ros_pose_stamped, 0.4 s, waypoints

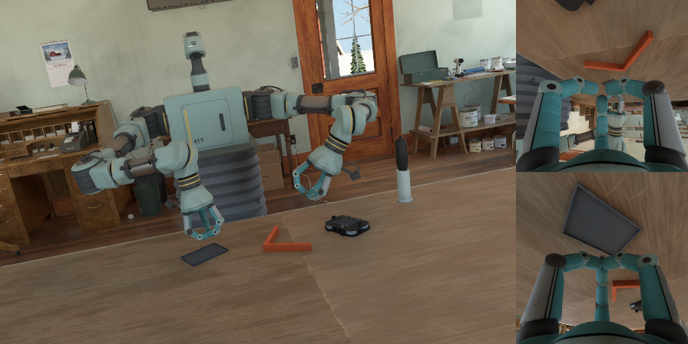R 492 -51 814, 9 14 -99, -50 86 8, 0, tips 0 -8 131, 7 5 131, -7 4 130. L 496 234 883, -15 -57 -81, 94 17 -30, 13, tips 0 14 132, 13 -7 133, -12 -7 132. Base. Camera 1581 8 1247, -97 9 -24, 13 98 -15
right_pose: {position: {x: 0.4922, y: -0.0509, z: 0.8142}, orientation: {x: -0.258, y: 0.962, z: 0.057, w: 0.061}}
right_gripper: {position: 0.0000}
right_thumb: {thumb_x: 0.0000, thumb_y: -0.0077, thumb_z: 0.1312}
right_index: {index_x: 0.0065, index_y: 0.0046, index_z: 0.1313}
right_middle: {middle_x: -0.0070, middle_y: 0.0043, middle_z: 0.1302}
left_pose: {position: {x: 0.4955, y: 0.2337, z: 0.8826}, orientation: {x: 0.576, y: 0.757, z: -0.285, w: 0.118}}
left_gripper: {position: 0.0126}
left_thumb: {thumb_x: 0.0000, thumb_y: 0.0138, thumb_z: 0.1322}
left_index: {index_x: 0.0126, index_y: -0.0071, index_z: 0.1328}
left_middle: {middle_x: -0.0125, middle_y: -0.0074, middle_z: 0.1325}
base: {forward: 0.0000, left: 0.0000, turn_left: 0.000}

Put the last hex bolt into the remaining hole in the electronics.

right_pose: {position: {x: 0.4900, y: 0.0004, z: 0.8276}, orientation: {x: -0.563, y: 0.813, z: 0.091, w: 0.116}}
right_thumb: {thumb_x: 0.0000, thumb_y: -0.0051, thumb_z: 0.1293}
right_index: {index_x: 0.0047, index_y: 0.0033, index_z: 0.1303}
right_middle: {middle_x: -0.0058, middle_y: 0.0036, middle_z: 0.1291}
left_pose: {position: {x: 0.4958, y: 0.2336, z: 0.8821}, orientation: {x: 0.575, y: 0.757, z: -0.286, w: 0.119}}
left_gripper: {position: 0.0127}
left_thumb: {thumb_x: 0.0000, thumb_y: 0.0140, thumb_z: 0.1323}
left_index: {index_x: 0.0128, index_y: -0.0074, index_z: 0.1330}
left_middle: {middle_x: -0.0126, middle_y: -0.0075, middle_z: 0.1324}
base: {forward: 0.0001, left: 0.0000, turn_left: 0.000}
